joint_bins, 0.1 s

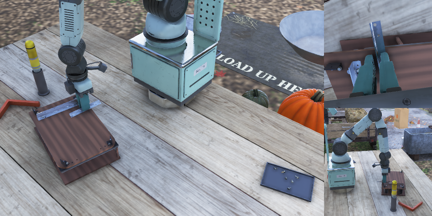R joints 6 42 -9 131 39 10 -41, 340 -114 89, -1 0 -100, 17 99 0, 12. Camera 835 708 871, -56 -51 -66, -67 75 -1

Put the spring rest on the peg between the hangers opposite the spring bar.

128 128 128 128 128 128 128 0
